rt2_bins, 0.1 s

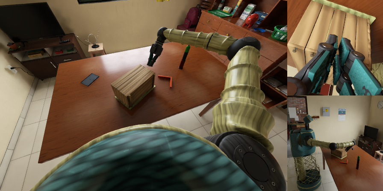R 772 -272 174, -31 49 -81, -84 -54 0, 6. Base. Head -17 54. Camera 121 -22 688, 56 -17 -81, -28 -96 0

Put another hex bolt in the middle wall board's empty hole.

0 127 130 128 128 128 128 255 128 128 128 128 128
